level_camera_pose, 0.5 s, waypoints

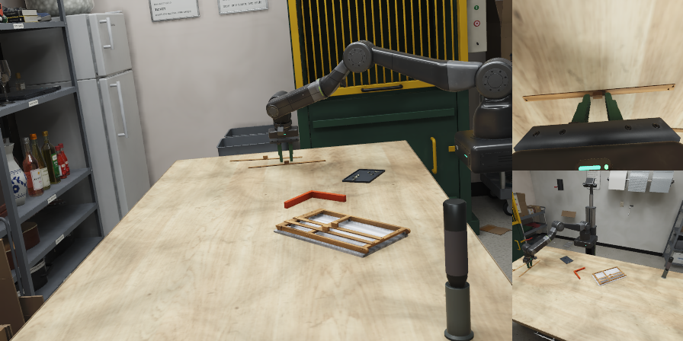R 60 527 2328, 1 99 17, -100 0 5, 27. Base. Camera 1312, -3 24 97, 99 11 0
R515632832501599517400500505027 B500500500

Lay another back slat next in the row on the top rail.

R515633832501599516400500505027
